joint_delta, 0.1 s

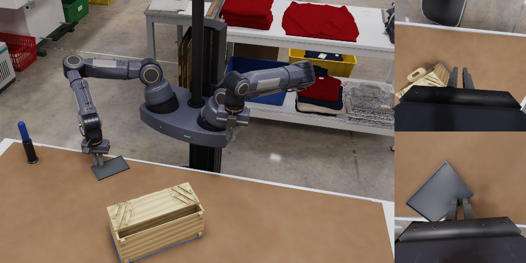R joints 49 66 59 105 -87 71 -154, 450 -239 19, 0 0 -100, 42 -91 0, 13. L joints 85 37 112 106 129 -100 -135, 344 332 313, 0 -1 -100, -26 97 -1, 11. Torso joints 507. Base. Camera 1377 706 1186, -71 -35 -62, -46 89 2

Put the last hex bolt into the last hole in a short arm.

R498501499499500500501497 L499500499500500500500500 B500500500
